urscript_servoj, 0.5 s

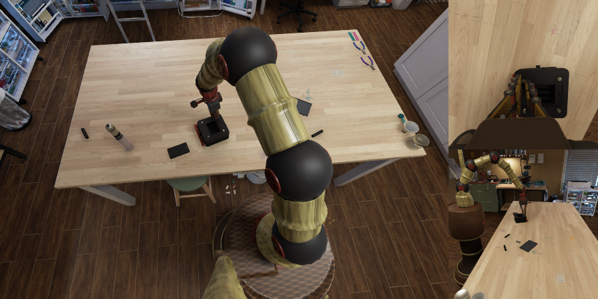R joints -20 31 30 84 -14 32 104, 630 177 95, 9 -10 -99, -95 -30 -6, 8. Torso joints 257. Base. Camera 40 189 965, 41 -4 -91, -9 -100 0
servoj([-0.3410, 0.5479, 0.5196, 1.4696, -0.2391, 0.5528, 1.8119])
rq_move(240)
set_torso([0.257])
set_base([0.000, 0.000, 0.0000])

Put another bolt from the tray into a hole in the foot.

servoj([-0.3411, 0.5544, 0.5230, 1.4664, -0.2423, 0.5463, 1.8159])
rq_move(244)
